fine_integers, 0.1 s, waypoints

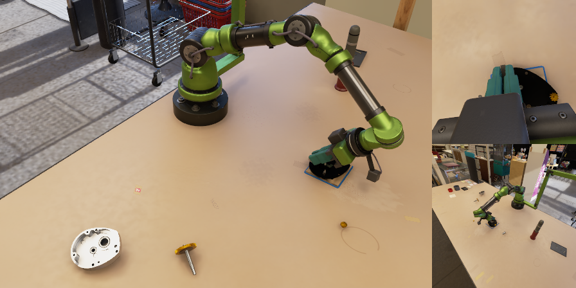R 407 -1 42, -68 -5 -73, -7 100 0, 7. Camera 749 -820 841, -48 57 -66, 77 64 0
40725,-118,4226,909,-23832,311,677

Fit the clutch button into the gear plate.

40721,-129,3719,982,-23887,443,0
